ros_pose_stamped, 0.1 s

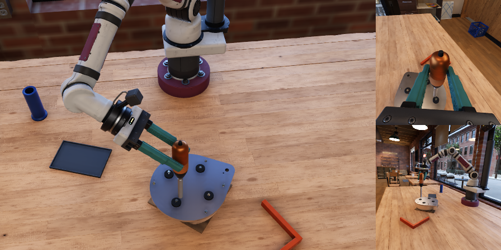R 485 -64 245, 37 79 -49, 91 -42 1, 35. Camera 985 -111 954, -64 8 -77, 12 99 0
pose: {position: {x: 0.4845, y: -0.0639, z: 0.2455}, orientation: {x: -0.728, y: -0.466, z: -0.426, w: 0.267}}
gripper: {position: 0.0351}

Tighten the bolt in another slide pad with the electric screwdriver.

pose: {position: {x: 0.4859, y: -0.0691, z: 0.2424}, orientation: {x: -0.728, y: -0.465, z: -0.427, w: 0.267}}
gripper: {position: 0.0255}
